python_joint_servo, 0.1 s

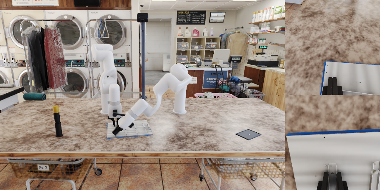R joints 58 0 -37 156 0 25 -165, 376 -209 34, 0 0 -100, -11 99 0, 11. L joints 8 56 43 104 3 -5 -55, 528 -186 39, 17 -70 -69, -97 -23 -1, 0. Camera 1715 -6 627, -96 0 -27, 0 100 0
right.servo_j([1.017, -0.005, -0.654, 2.720, -0.006, 0.430, -2.888])
right.gripper.move(0.011)
left.servo_j([0.145, 0.983, 0.745, 1.817, 0.061, -0.086, -0.965])
left.gripper.move(0.000)

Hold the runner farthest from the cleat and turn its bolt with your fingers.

right.gripper.move(0.000)
left.servo_j([0.227, 0.954, 0.668, 1.844, 0.125, -0.168, -0.888])
